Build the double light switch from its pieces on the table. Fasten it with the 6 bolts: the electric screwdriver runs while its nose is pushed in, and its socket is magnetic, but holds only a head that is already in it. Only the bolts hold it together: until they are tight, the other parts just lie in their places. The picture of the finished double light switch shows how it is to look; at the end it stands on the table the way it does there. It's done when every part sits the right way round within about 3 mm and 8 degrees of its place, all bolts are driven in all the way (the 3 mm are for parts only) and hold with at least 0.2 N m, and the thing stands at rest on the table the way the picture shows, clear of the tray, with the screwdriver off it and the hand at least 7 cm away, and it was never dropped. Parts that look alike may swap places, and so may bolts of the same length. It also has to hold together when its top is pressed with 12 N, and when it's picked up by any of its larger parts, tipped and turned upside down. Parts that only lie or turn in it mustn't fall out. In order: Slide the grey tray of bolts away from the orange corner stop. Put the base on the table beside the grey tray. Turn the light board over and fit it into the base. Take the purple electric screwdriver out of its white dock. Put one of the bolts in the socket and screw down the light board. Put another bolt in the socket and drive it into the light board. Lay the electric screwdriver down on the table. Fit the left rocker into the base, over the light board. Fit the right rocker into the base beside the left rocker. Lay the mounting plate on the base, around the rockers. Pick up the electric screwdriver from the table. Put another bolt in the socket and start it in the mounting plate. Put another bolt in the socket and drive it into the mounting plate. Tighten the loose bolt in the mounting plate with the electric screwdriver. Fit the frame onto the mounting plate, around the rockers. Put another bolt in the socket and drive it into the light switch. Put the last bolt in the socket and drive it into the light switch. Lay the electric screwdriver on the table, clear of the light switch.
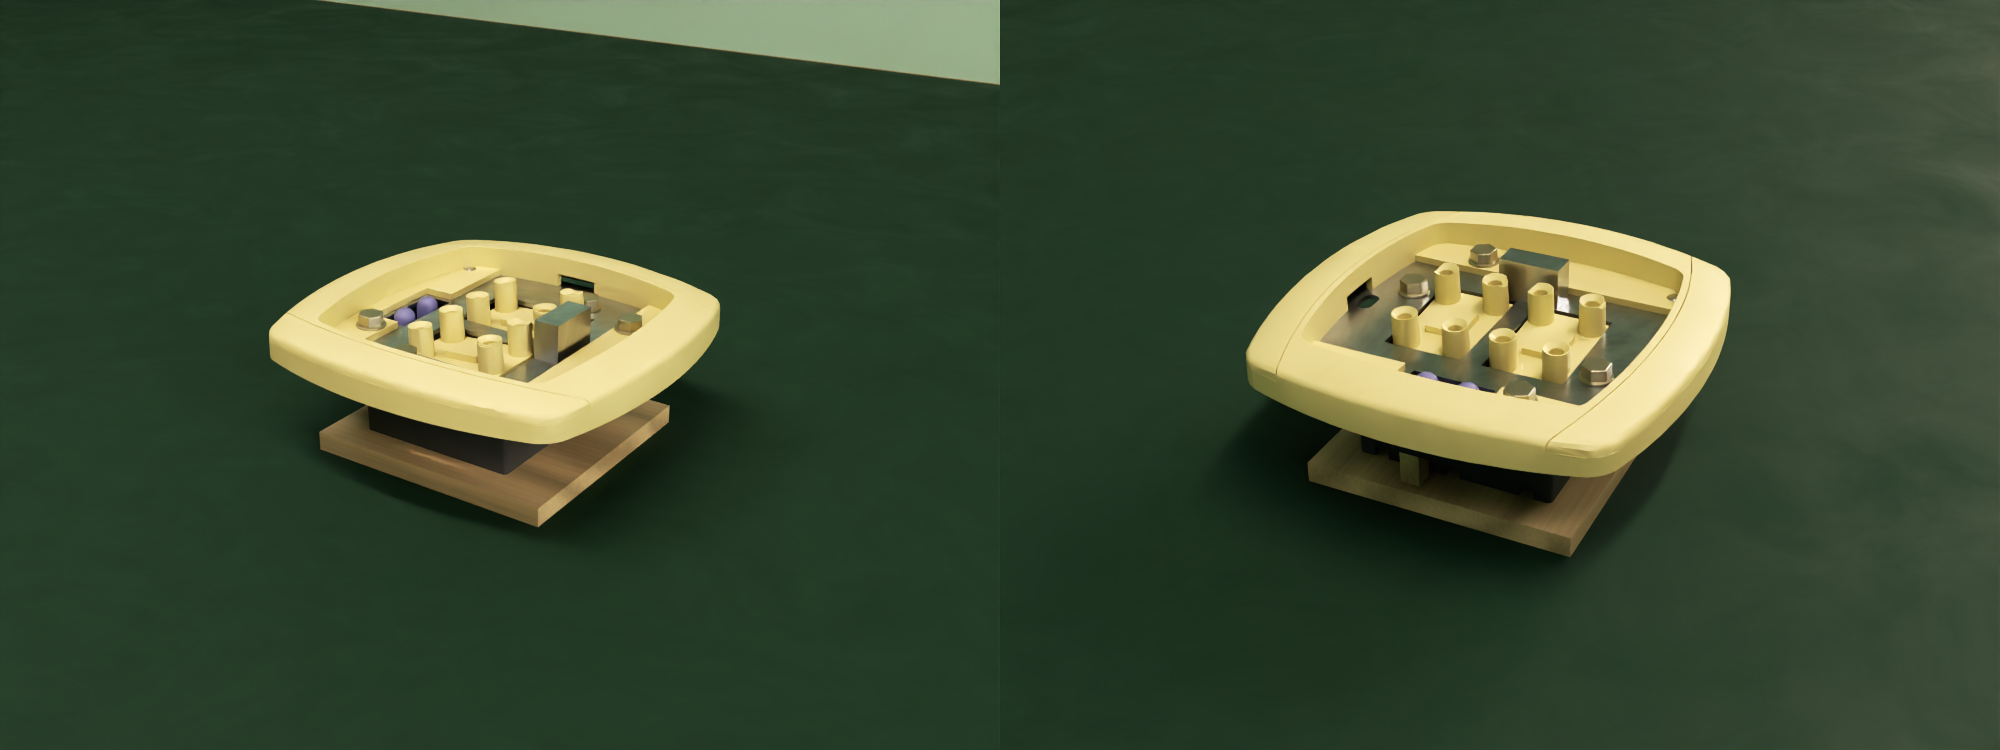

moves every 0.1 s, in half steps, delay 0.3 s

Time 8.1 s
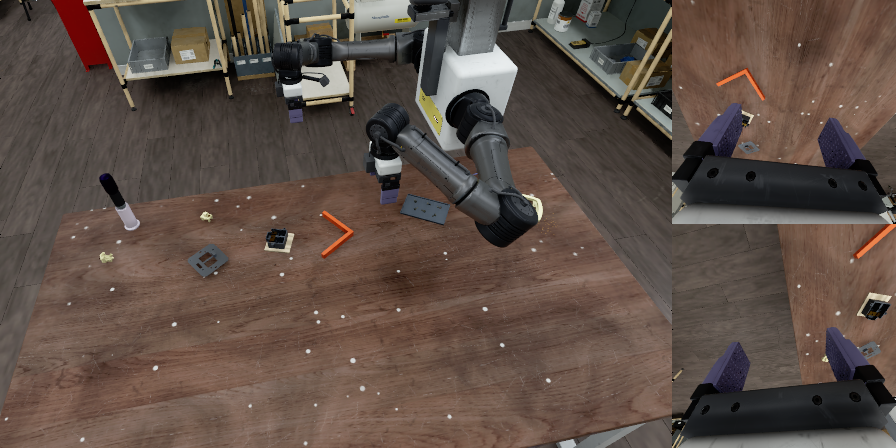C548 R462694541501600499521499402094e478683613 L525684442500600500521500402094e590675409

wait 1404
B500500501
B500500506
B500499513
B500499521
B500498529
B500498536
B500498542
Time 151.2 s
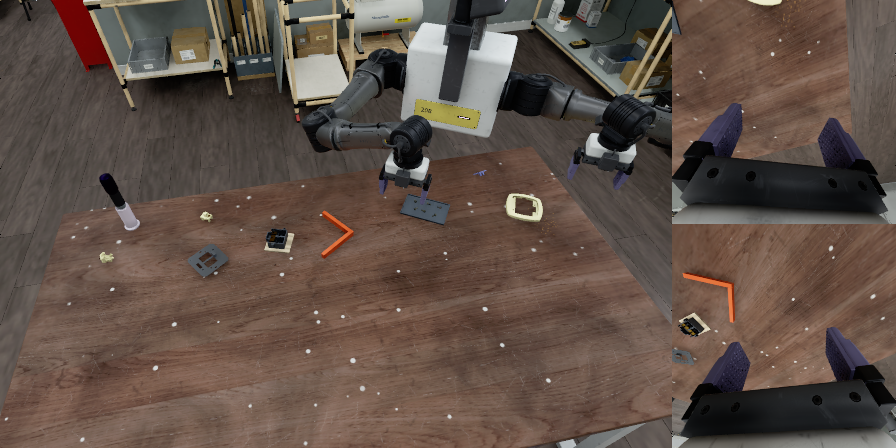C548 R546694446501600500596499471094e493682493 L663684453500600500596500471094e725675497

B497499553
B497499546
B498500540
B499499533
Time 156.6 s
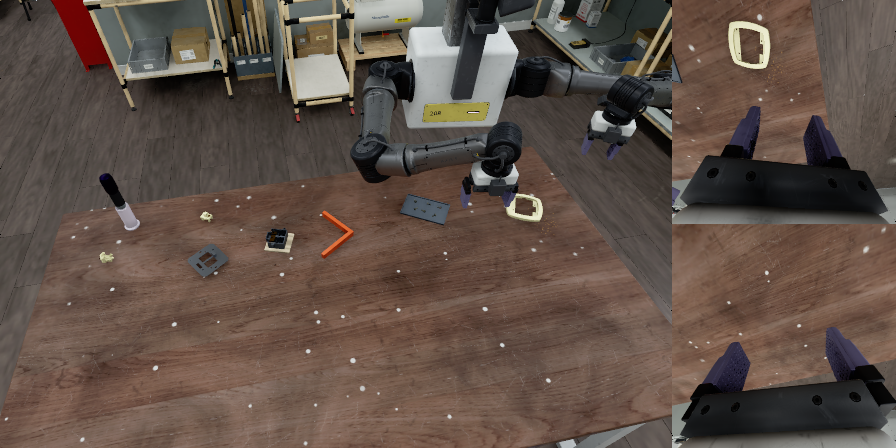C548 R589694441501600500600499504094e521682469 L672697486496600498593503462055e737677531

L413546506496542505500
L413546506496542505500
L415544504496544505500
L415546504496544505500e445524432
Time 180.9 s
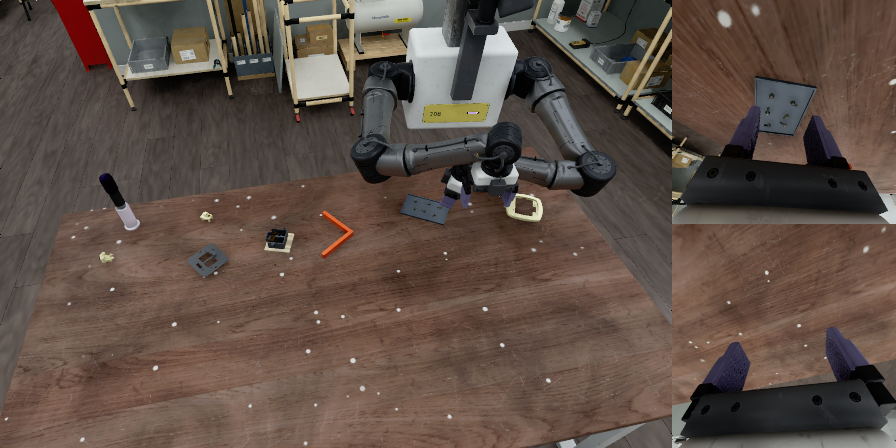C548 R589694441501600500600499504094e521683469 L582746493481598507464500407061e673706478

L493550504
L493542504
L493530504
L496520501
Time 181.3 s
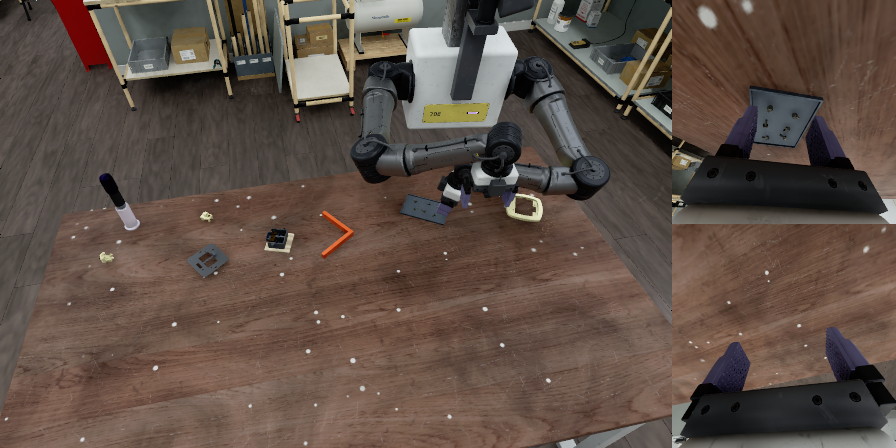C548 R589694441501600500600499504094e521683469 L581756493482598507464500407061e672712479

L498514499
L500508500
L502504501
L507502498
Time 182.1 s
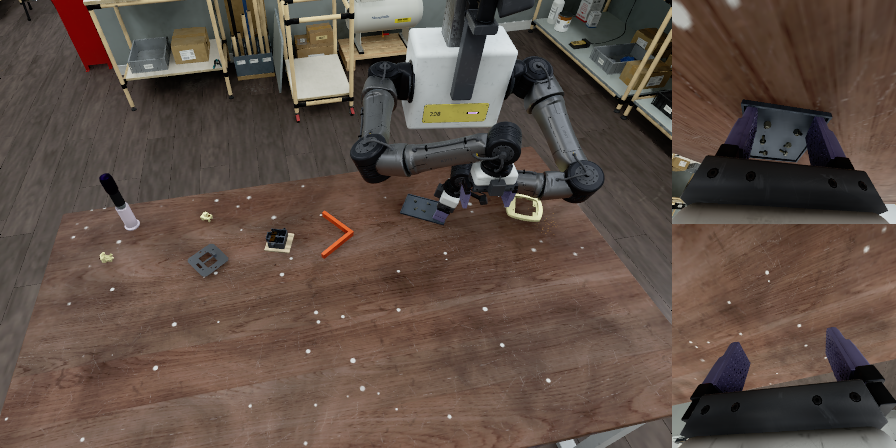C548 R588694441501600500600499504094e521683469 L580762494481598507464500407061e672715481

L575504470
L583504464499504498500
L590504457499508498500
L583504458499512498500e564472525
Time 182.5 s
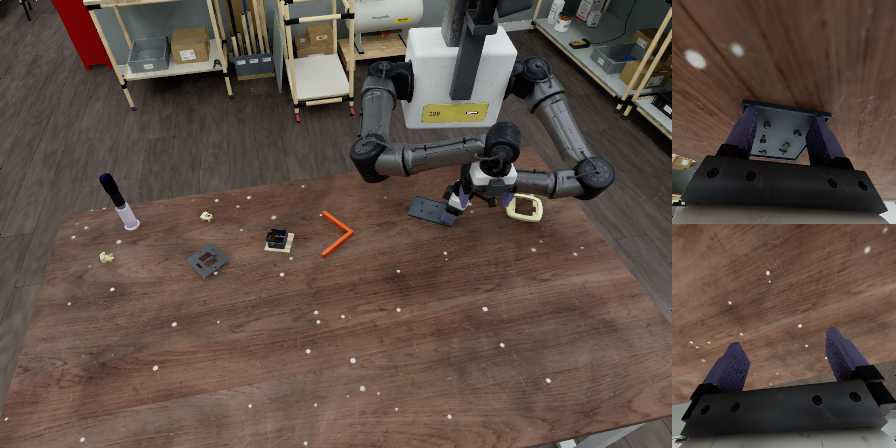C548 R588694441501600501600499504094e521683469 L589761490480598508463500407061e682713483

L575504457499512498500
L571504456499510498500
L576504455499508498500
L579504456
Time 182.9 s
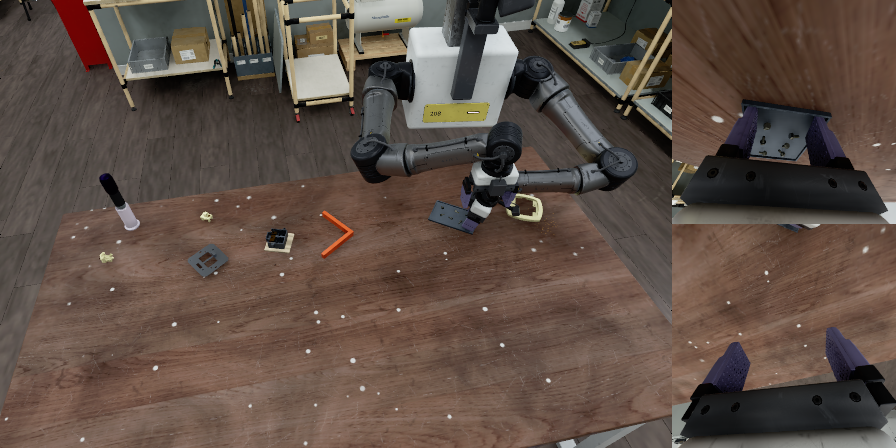C548 R589694441501600500600499504094e521682469 L605762482481598509456500410061e696708489

L581504459
L578504460501496498500
L578504460501494498500
L580504461
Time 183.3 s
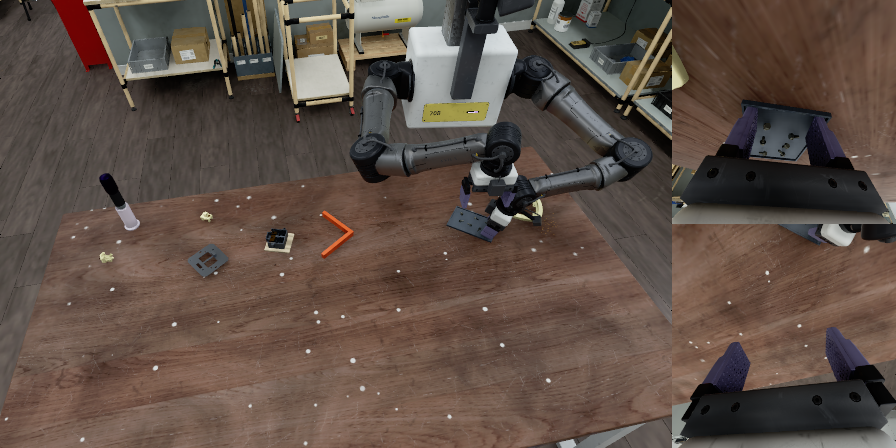C548 R589694441501600500600499504094e521683469 L620762474481598510452500412061e707705495

L583502460
L583502460
L580502461e530482525
L578502460
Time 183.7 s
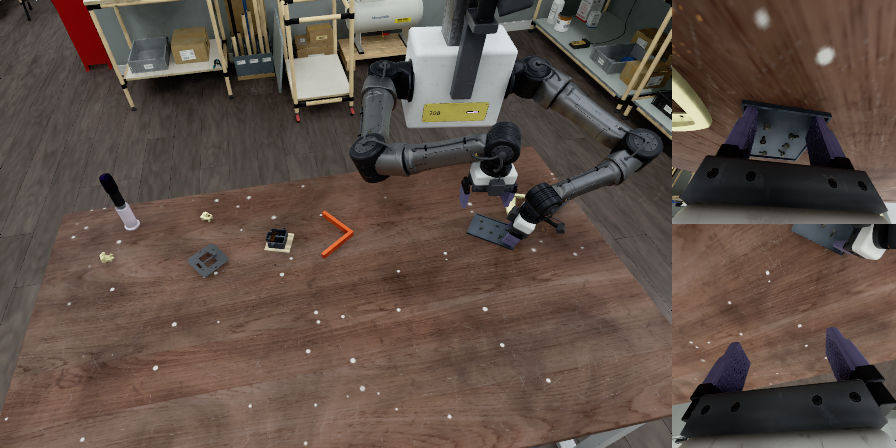C548 R589694441501600500600499504094e521682469 L635762466481598510454500411061e715702502

L580502461
L580502461
L578502460
L573502463
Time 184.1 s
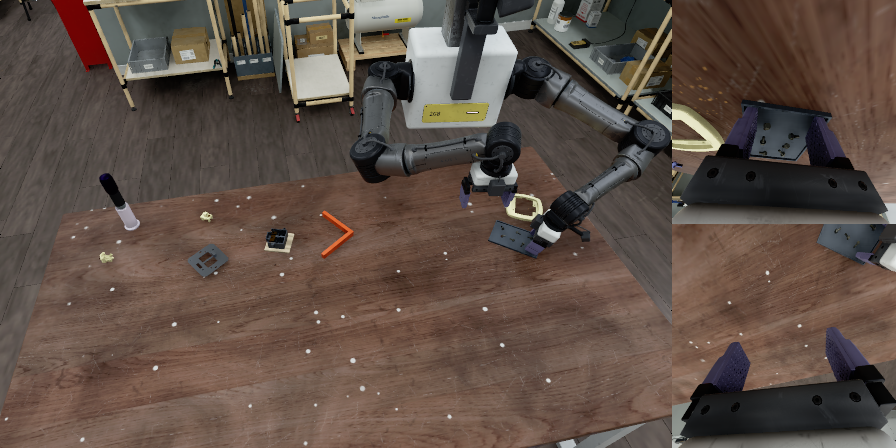C548 R589694441501600500600499504094e521683469 L650762458481598510454500411061e721699507

L571502464
L563502470
L553502476
L541502481
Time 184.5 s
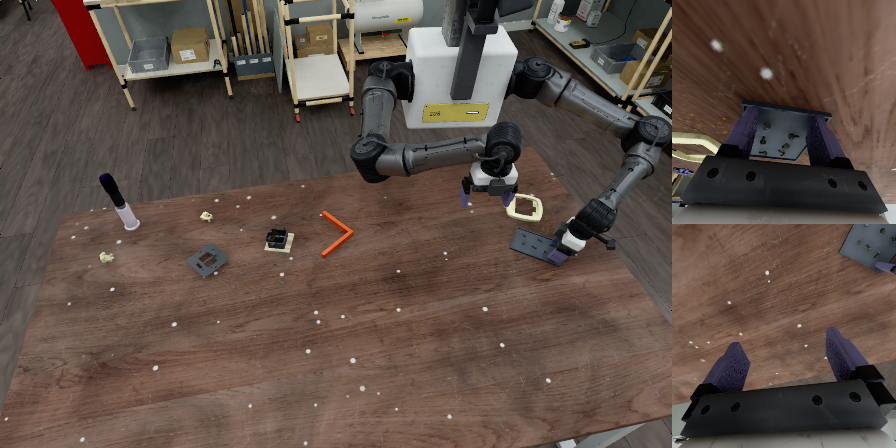C548 R589694441501600500600499504094e521683469 L664762451481598510454500411061e724699510

L531502488499498498500
L521502494
hold
hold
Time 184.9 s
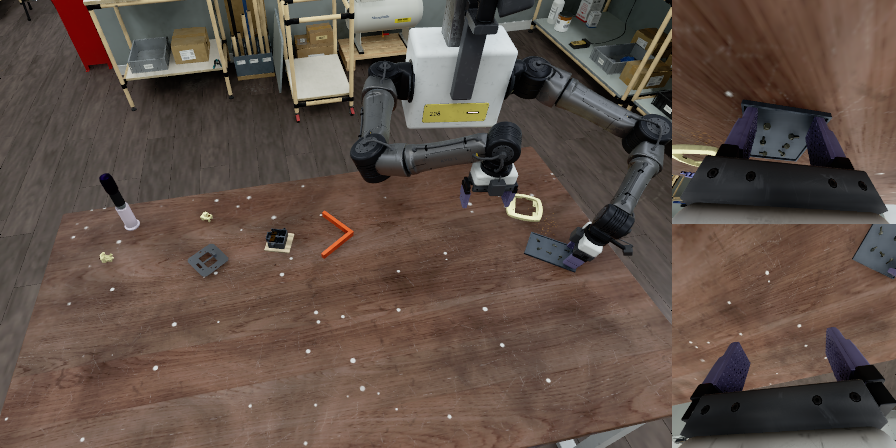C548 R589694441501600500600499504094e521683469 L671762447481598510454500411061e724698511

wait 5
L511500497
L511490497e502488501
L513474498499496496533
L515452498496492491500
L515436500494488486500
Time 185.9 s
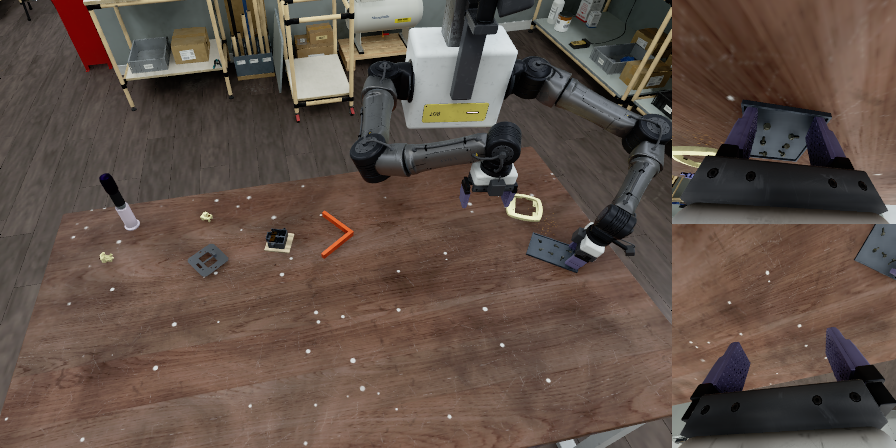C548 R589694441501600500600499504094e521682469 L672762447481598510454500411061e725697511

L514428502491484481500
L514430502492482479500
L514442502493486481500
L510460501496490486500
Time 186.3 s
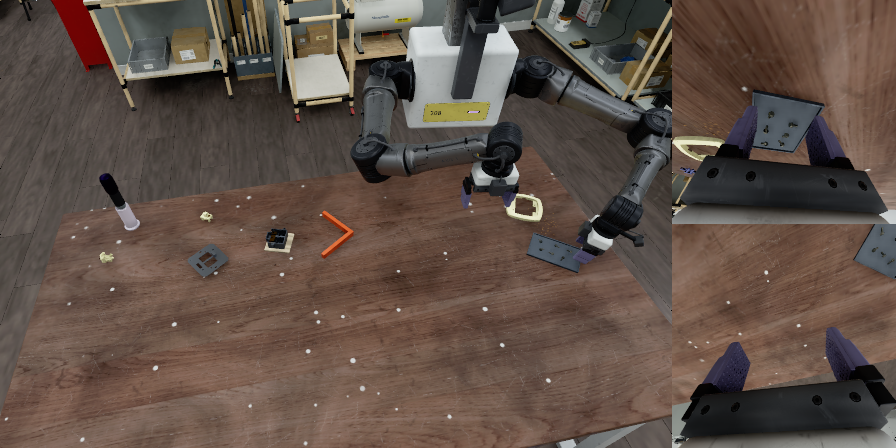C548 R589694441501600500600499504094e521682469 L675750447489599505461500408067e727691513

L504480499
L500496500
hold
hold
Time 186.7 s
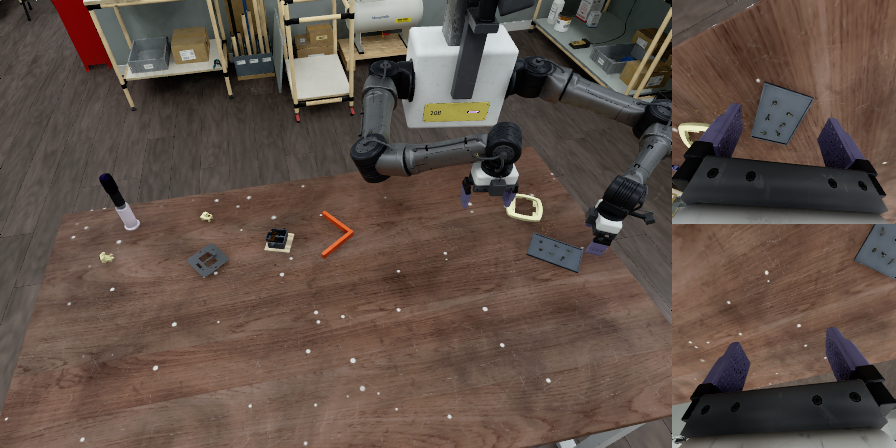C548 R589694441501600500600499504094e521682469 L678739447501600500470500405094e728687513

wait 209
R500500500500500500484
R494502500
R482506503e478496504
R463514506500502500500e452488509 L500500500
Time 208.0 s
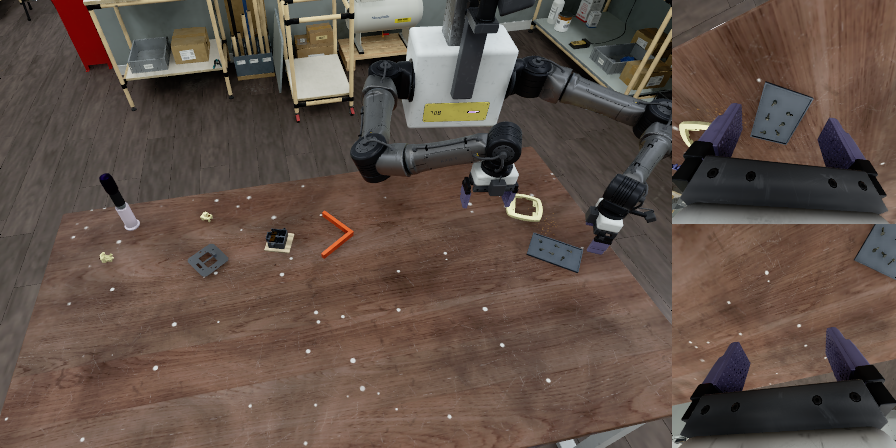C548 R589694441501600500600499504094e521682469 L678739447501600500470500405094e728687513

R441522508e427482514 Le502500501
R424530511500502500500e408476523
R412530516e401468533 Le502510501
R408526515500502500500e398458541
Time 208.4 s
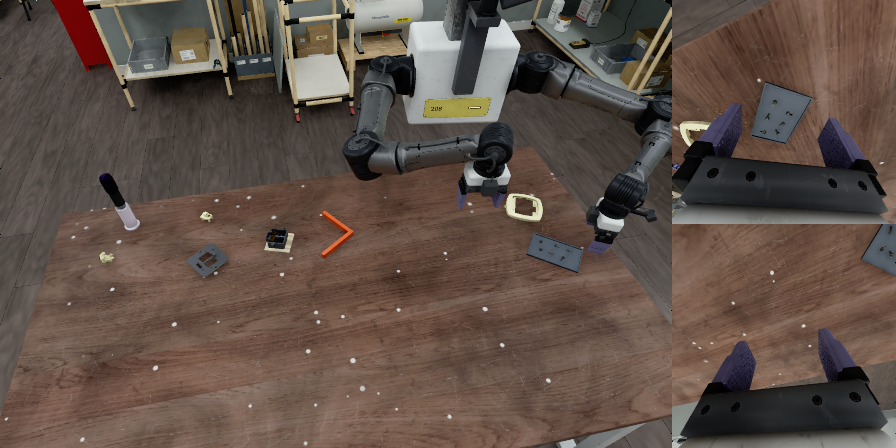C548 R579698442501600500600499503078e511680471 L678740447501600500470500405094e728685513

R406534514502504501500e408482544 Le502508501
R410528515
R412532516502504501500
R410534515502504501500
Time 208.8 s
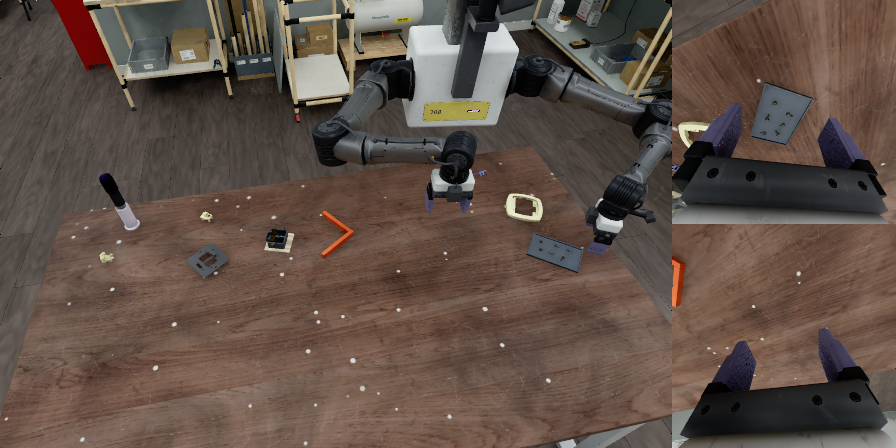C548 R562703445501600500600499501078e490674479 L678740447501600500470500405094e728687514

R408532517500504500500
R406532516
R408532517500502500500e434512562
R408532515500504500500 Le500500500
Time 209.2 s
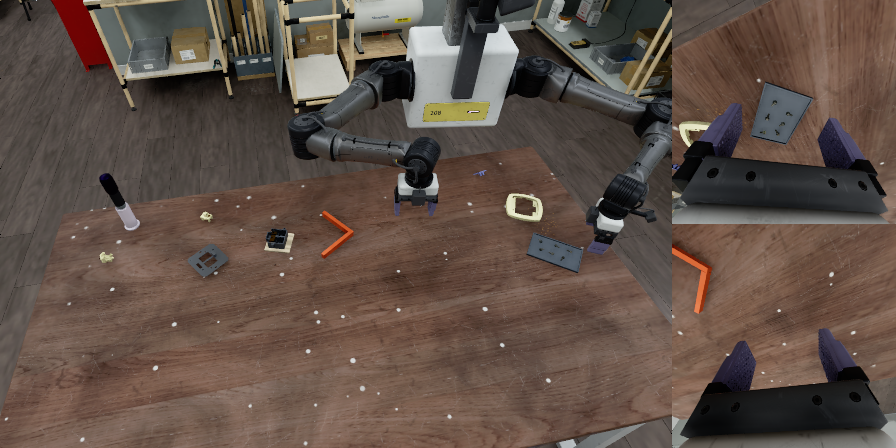C548 R542710449501600500600499499078e473679490 L678739447501600500470500405094e728687513

R408532515
R408532515500502500500
R408534515502502501500
R408530515502504501500
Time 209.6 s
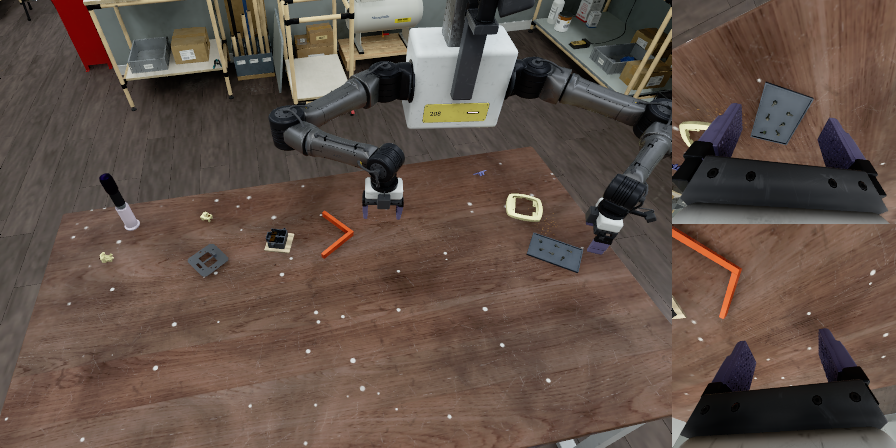C548 R521717452501600500600499497078e459681504 L678739447501600500470500405094e728686513

R408532515500504500500
R408532515
R408530515499504502500
R408532515
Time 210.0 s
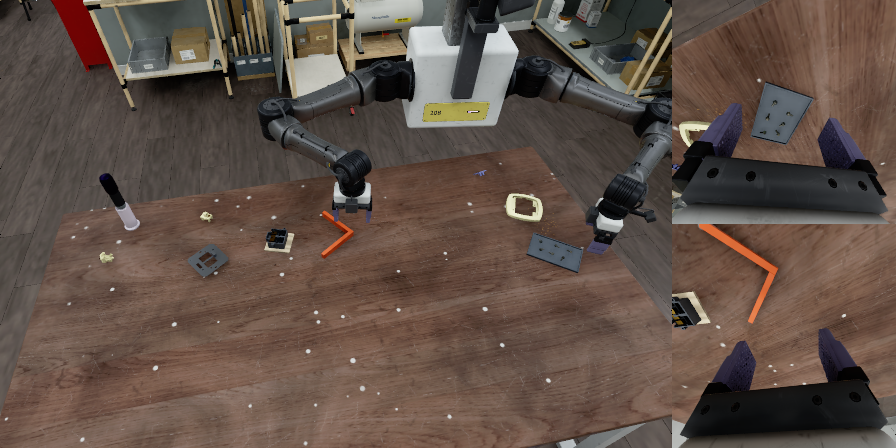C548 R501725455502600501600498494078e450684518 L678739447501600500470500405094e728687513

R408532515500504500500
R408532515
R406532514500502500500
R406532516499504502500
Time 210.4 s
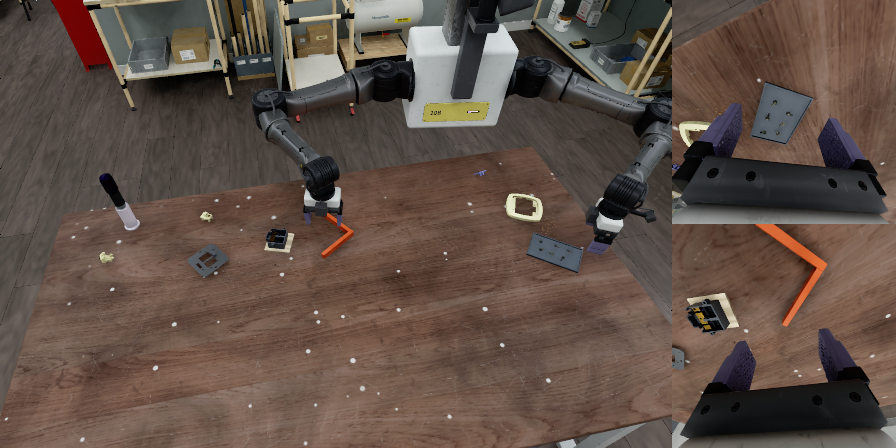C548 R481732459502600500600498492078e444685531 L678739447501600500470500405094e728687513

R408532517
R416530515500502500500
R428526512500502500500
R445518509
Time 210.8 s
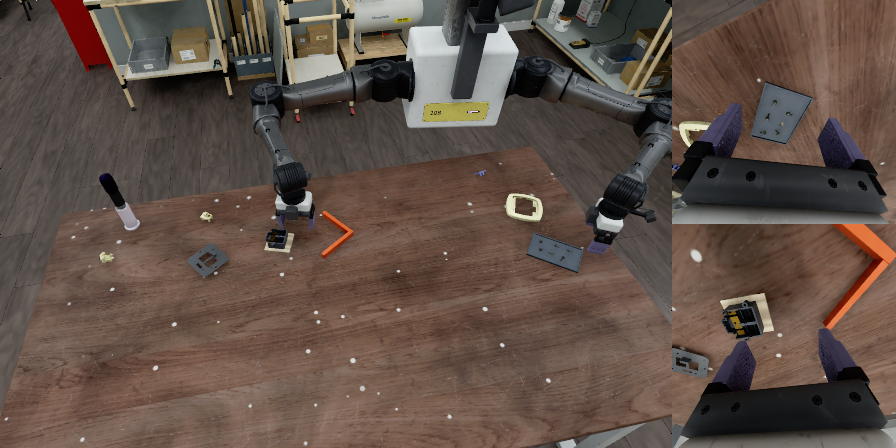C548 R461739462501600500599499490078e441685541 L678739447501600500470500405094e728687513

R465512506500502500500
R482506503
hold
hold
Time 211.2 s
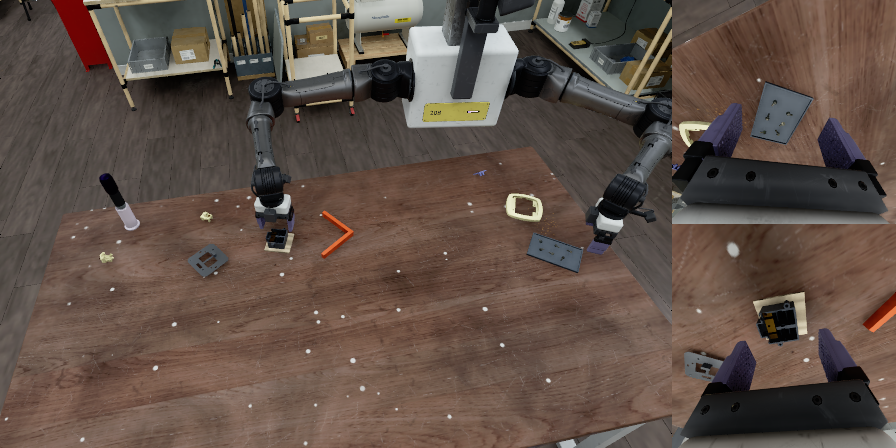C548 R448743464502600500599498489078e441685544 L678739447501600500470500405094e728687513

R500500500
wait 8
R500506500
R501516498
R499528498499500502500
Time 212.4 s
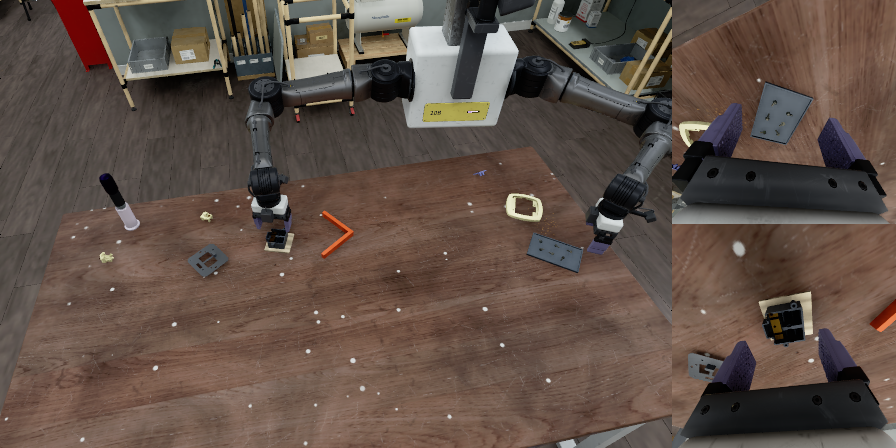C548 R447743465502600500599498488078e441685544 L678739447501600500470500405094e728687513

R499542498
R500548500
R500546500499500502500
R498536499
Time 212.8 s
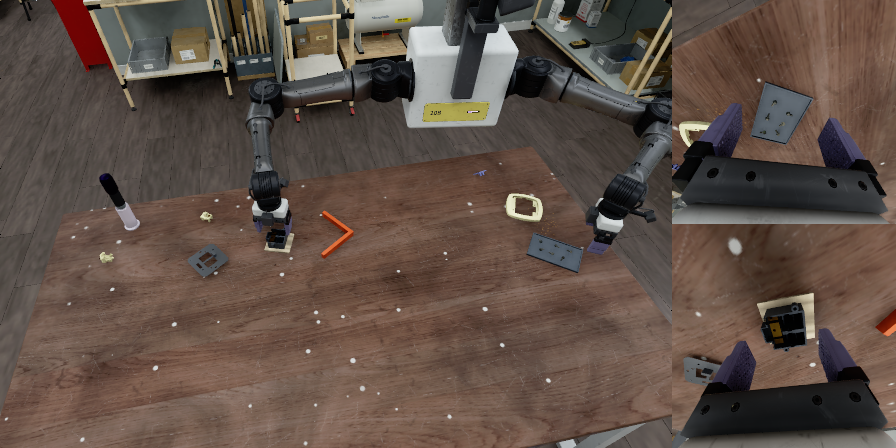C548 R447749464501600500599499488078e441686543 L678739447501600500470500405094e728687513

R498524499
R500512500
hold
R500502500
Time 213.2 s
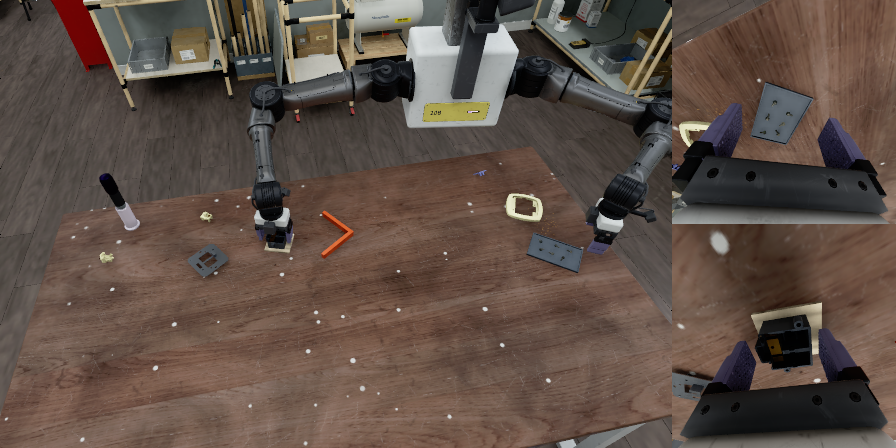C548 R447757464500600500599500488078e441688542 L678739447501600500470500405094e728687513

R500500500500500500460
R500500500500500500460
R500500500500500500460
hold
R500500500500500500460
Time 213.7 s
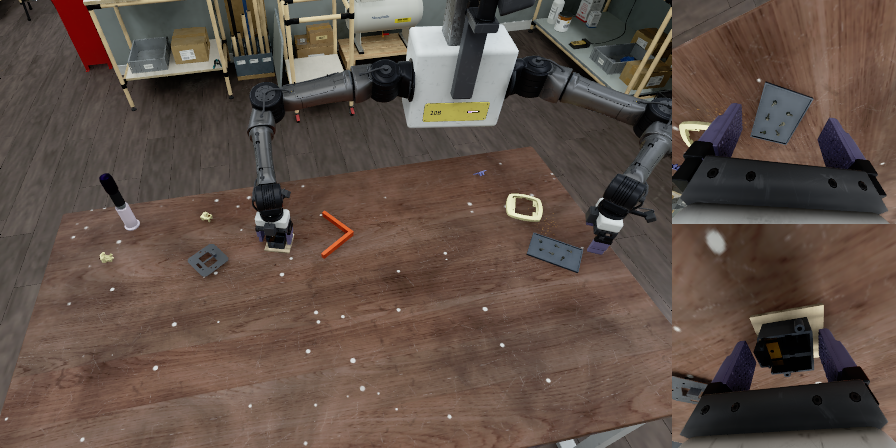C548 R447758464500600500599500488077e441688541 L678739447501600500470500405094e728687513

R500500500500500500460
R500500500500500500490
R500500500500500500490
R500500500500500500490
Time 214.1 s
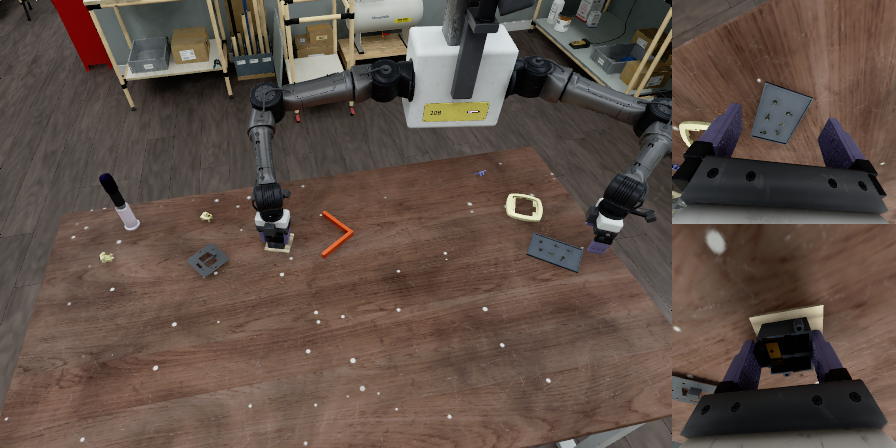C548 R447758464500600500599500488060e441688541 L678739447501600500470500405094e728687513

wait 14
R500496500
R500488500
R502474499
R507458498
R524450497500496500500
R545452496500492500500
R566464494500490500500
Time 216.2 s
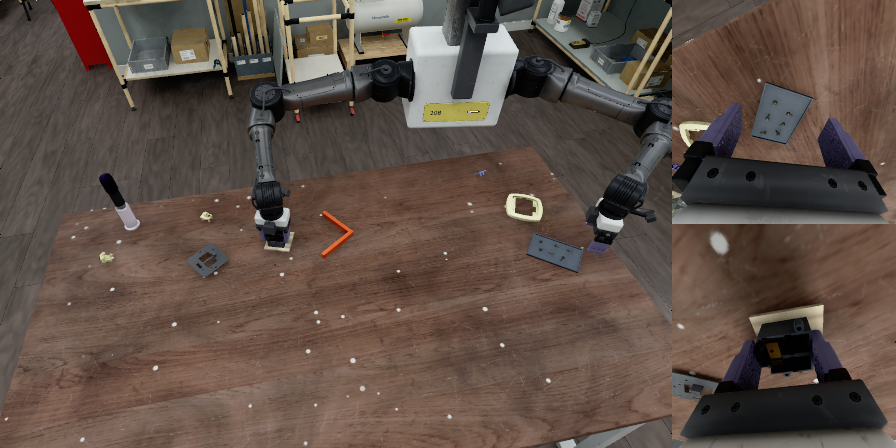C548 R448754464500600500599500488060e441687542 L678739447501600500470500405094e728687513

R584478491501486498500
R595490490501484498500
R597494489500484500500
R596498491500486500500e513504456
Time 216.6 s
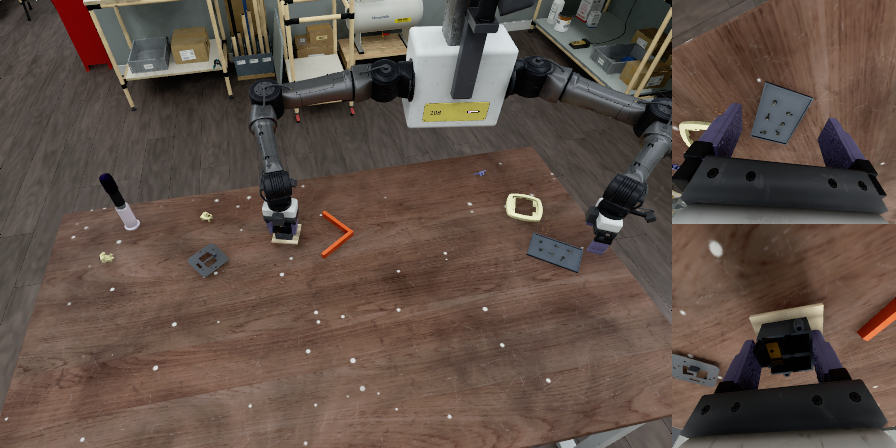C548 R459745463500600500600500494060e442686541 L678739447501600500470500405094e728687513

R595498490502486499500
R595498490501484498500
R596500491500484500500
R596500491500484500500
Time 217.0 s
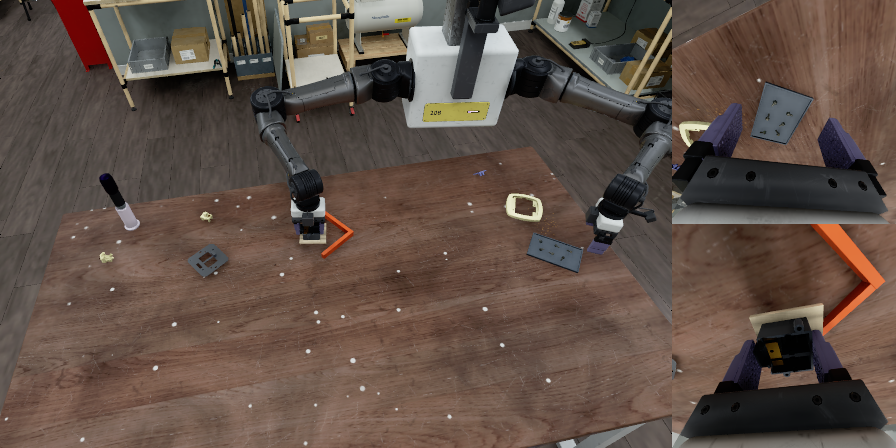C548 R480744461500600500600500506060e444688531 L678739447501600500470500405094e728687513

R595500488501484498500e531508438
R593500488501484498500
R593500488500484500500
R595500488500484500500
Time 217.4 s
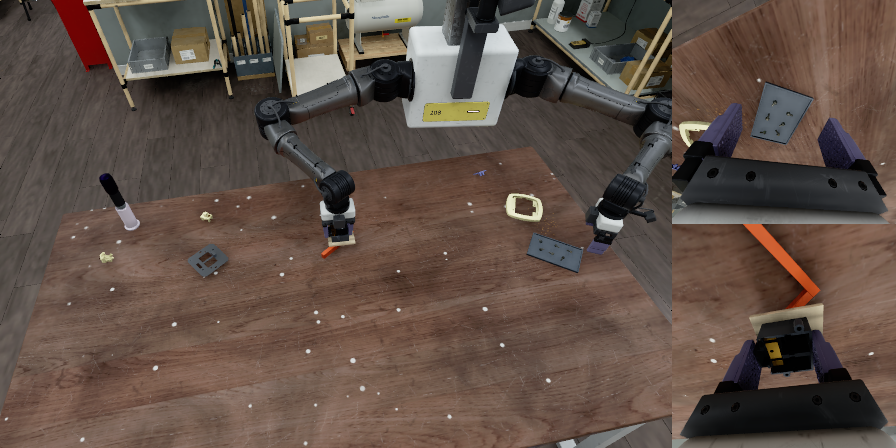C548 R501744459500600500598500518060e450691519 L678740447501600500470500405094e728687513

R596498491500484500500
R596498491501484498500e553506434
R596500491501484498500
R595500490500484500500
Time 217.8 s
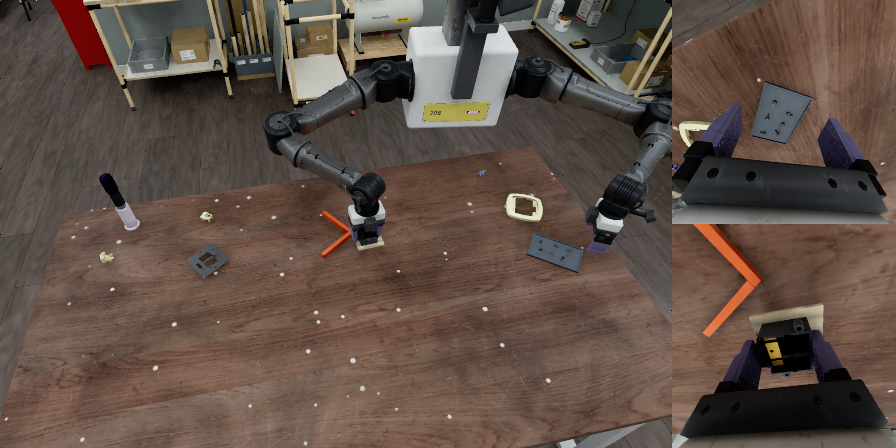C548 R524744456500600501595500532060e460694504 L678739447501600500470500405094e728687513

R597498489500484500500
R597500489500484500500
R597500489499484498500
R595500490499484498500e577502452
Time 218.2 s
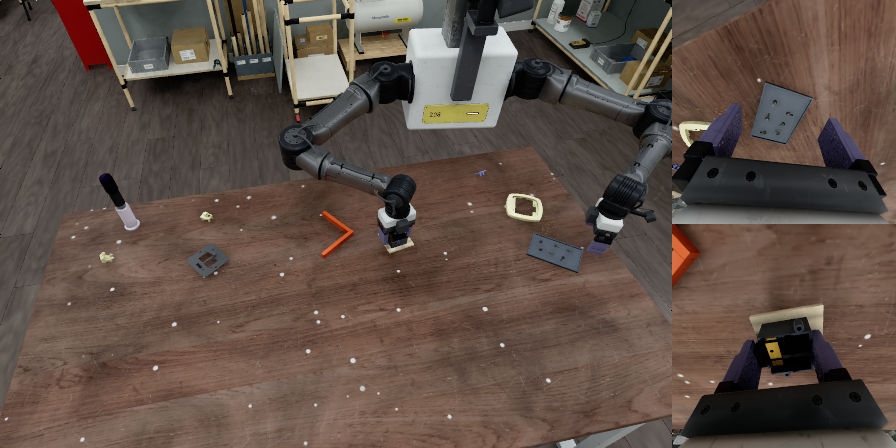C548 R543744454500600501591499541060e474695490 L678739447501600500470500405094e728688513

R595498490500484500500
R595502490500484500500
R592508491500486500500
R590520493500486500500
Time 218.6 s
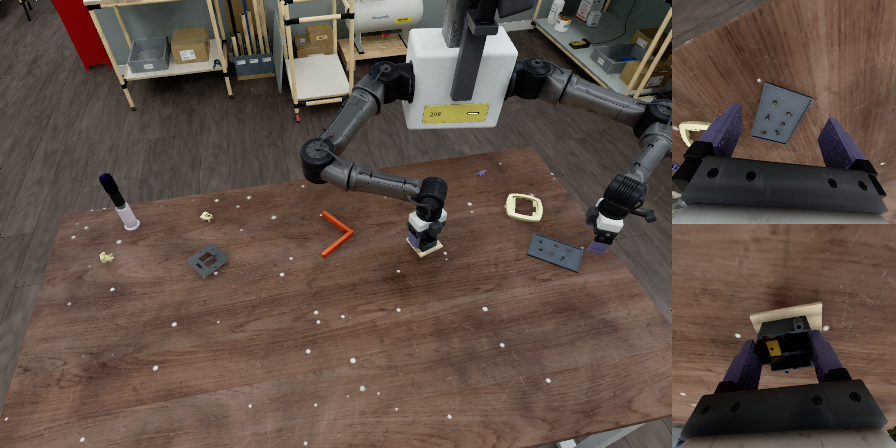C548 R564744451501600501585499552060e491696479 L678739447501600500470500405094e728687513

R586532492500486500500
R576538491499488498500
R562538493499490498500e561514491
R543532496500492500500
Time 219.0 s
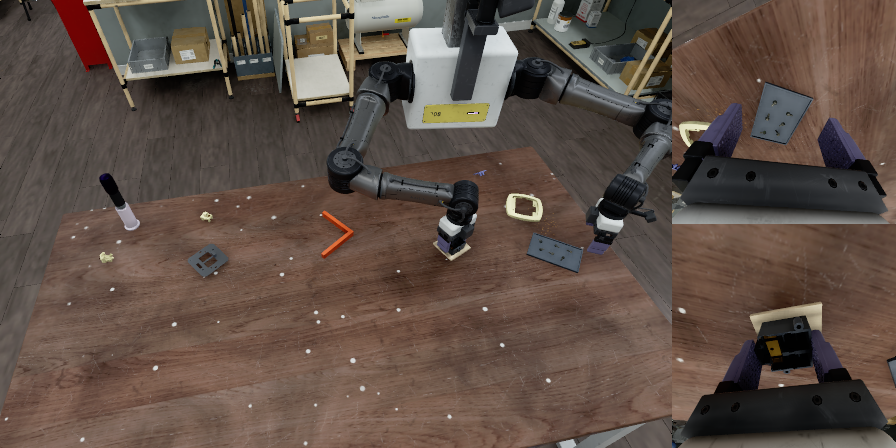C548 R584748449500600501579499561060e509700473 L678739447501600500470500405094e728687513

R524524497
R509520498
R500512500
R500508500
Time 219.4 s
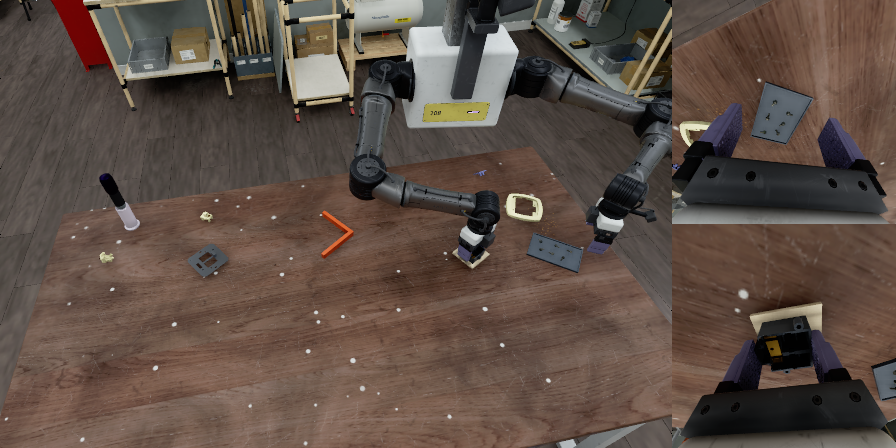C548 R596755448500600502574499567060e519703472 L678739447501600500470500405094e728687513

R500510500500498500500
hold
R500512500502500501514
hold
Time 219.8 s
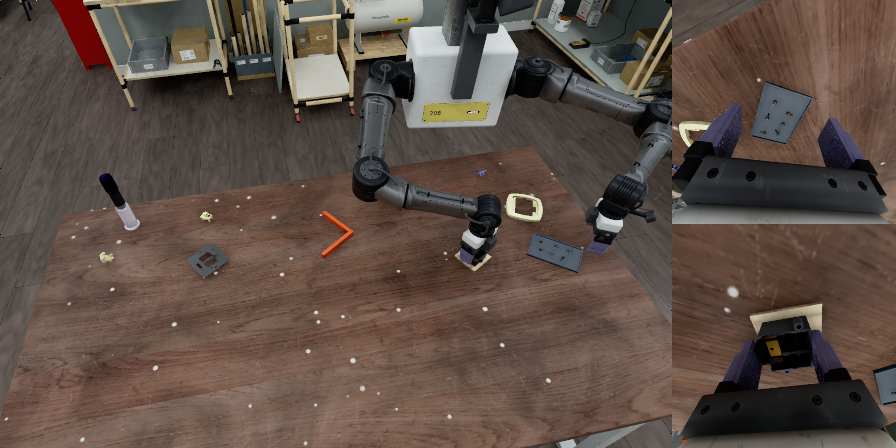C548 R597757448501600501574499567060e519704472 L678739447501600500470500405094e728687513

hold
hold
hold
hold
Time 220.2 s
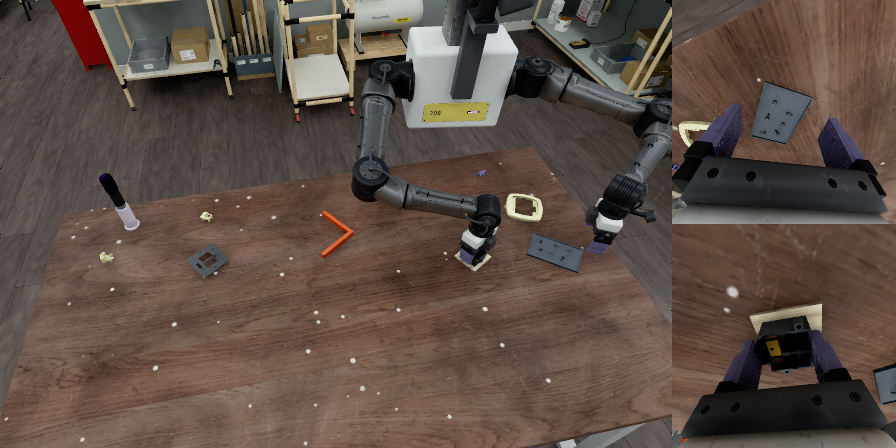C548 R597758448501600501574499567068e519704472 L678740447501600500470500405094e728687513

hold
hold
hold
hold
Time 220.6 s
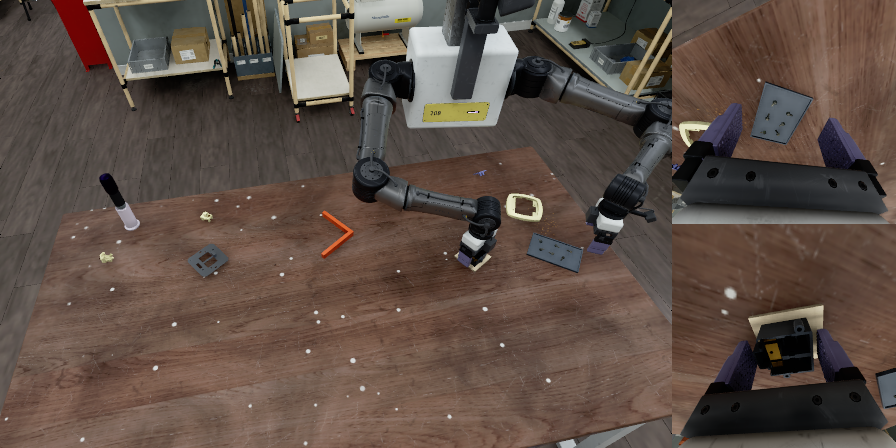C548 R597759448501600501574498567074e520705472 L678739447501600500470500405094e728687513

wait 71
R500498500
R500492500
R500484500
R500470500
R500458500
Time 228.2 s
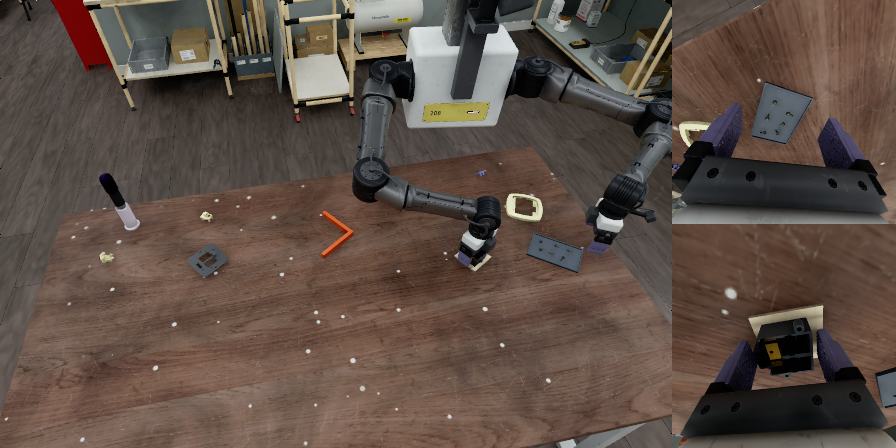C548 R597758448501600501574498567074e520704472 L678739447501600500470500405094e728687513

R500458500
R498464499
R498478499
R500492500
